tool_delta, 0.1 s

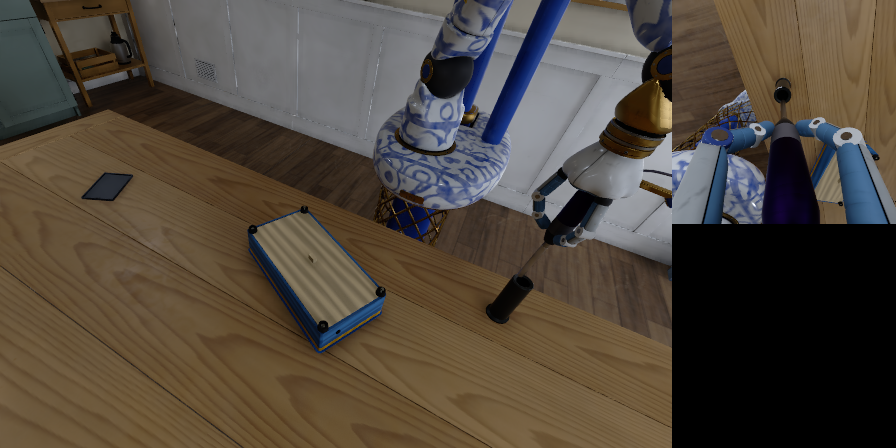R 394 325 376, 0 100 1, -95 0 -33, 24, tips 0 -21 145, 19 12 145, -15 8 143. Base. Camera 577, 6 68 73, 100 -9 0

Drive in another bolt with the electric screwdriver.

R490535499500500500486t500516492i474483483m520491488 B500500500
